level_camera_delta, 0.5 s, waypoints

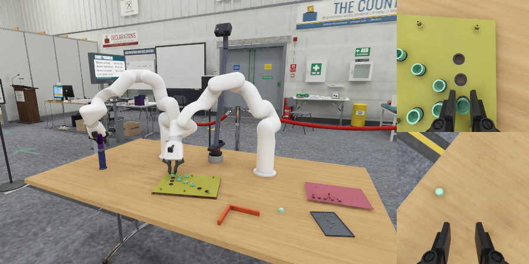R -661 419 1554, 7 87 50, 98 -14 12, 34. L -144 485 1194, -6 82 -57, -99 0 11, 19. Camera 547, 0 23 97, 100 1 0

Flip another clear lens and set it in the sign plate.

R458567546510497517500 L500500500500500500491
